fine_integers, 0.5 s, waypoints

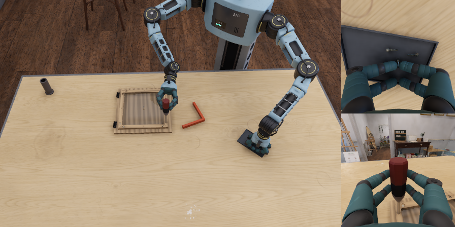R 649 -29 926, 88 45 -16, 46 -89 0, 25, tips 19 -20 131, 19 22 130, -19 22 130, -19 -20 130. L 504 430 754, 0 0 -100, -6 100 0, 3, tips 18 9 108, 19 -9 108, -19 -9 108, -19 9 108. Base. Camera 1314 446 1995, -49 -33 -81, -57 82 1
64850,-2870,92613,-21255,-5188,-18056,2536,1876,-1996,13077,1857,2160,13047,-1857,2151,13029,-1857,-2004,13042,50442,43015,75438,-940,31364,-50,258,1845,948,10789,1857,-931,10796,-1857,-932,10815,-1857,928,10812,0,0,0

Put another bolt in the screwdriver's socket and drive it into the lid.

64847,-2825,91939,-21311,-5199,-17951,1033,1850,526,11967,1757,-1793,10720,-1957,-1742,10633,-1957,1658,10958,50519,43067,75059,-929,31380,-36,0,1844,579,10907,1857,-531,10896,-1857,-567,10931,-1857,565,10927,-6,17,-1
